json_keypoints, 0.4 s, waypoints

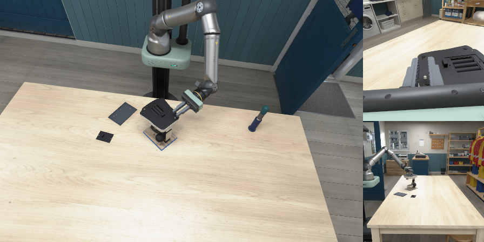R 625 162 1006, 69 -70 -19, -71 -70 1, 15. Base. Camera 1219 150 1788, -57 4 -82, -7 99 9
{"arm": {"points": [543.0, 246.0, 1028.4, 637.8, 173.9, 1005.4, 612.8, 149.4, 1005.7]}, "base": [0.0, 0.0, 0.000]}

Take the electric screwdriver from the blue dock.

{"arm": {"points": [543.7, 245.2, 1039.2, 638.3, 172.9, 1016.3, 613.2, 148.5, 1016.6]}, "base": [0.0, -0.6, 0.000]}
